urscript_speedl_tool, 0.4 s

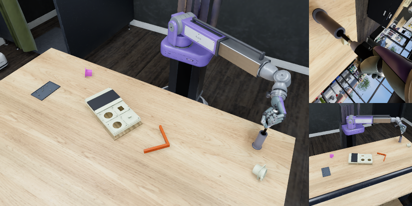R 476 811 687, -85 27 -46, 53 34 -78, 0, tips 36 65 101, 19 32 74, 5 29 74, -8 26 70, -18 29 64. Base. Camera 1021, 1 71 71, 100 -1 0

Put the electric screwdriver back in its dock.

speedl(in_tool([0.083, 0.032, 0.025, 0.00, 0.00, 0.00]), a=5)
rq_move(255)
set_thumb([0.000, 0.000, 0.000])
set_index([0.000, 0.000, 0.000])
set_middle([0.000, 0.000, 0.000])
set_ring([0.000, 0.000, 0.000])
set_little([0.000, 0.000, 0.000])
set_base([0.000, 0.000, 0.000])
